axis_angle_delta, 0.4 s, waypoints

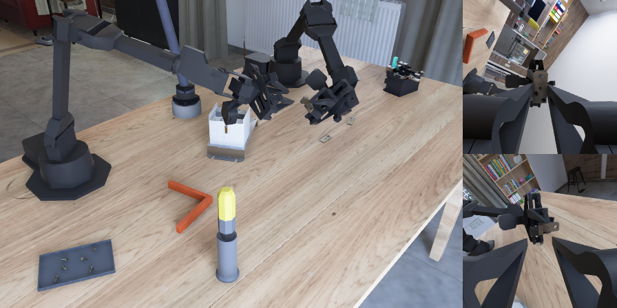R 453 -50 216, 26 87 -41, 81 -43 -40, 32. L 484 9 189, -4 -95 31, 52 24 82, 17. Camera 1019 -832 664, -59 60 -54, 72 69 -1

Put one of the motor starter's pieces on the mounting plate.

right position: 0.4 1.0 -0.3; rotation: -0.64 -0.10 0.76 0.4; gripper: 2.2
left rotation: 0.92 -0.07 -0.39 0.2; gripper: 0.7
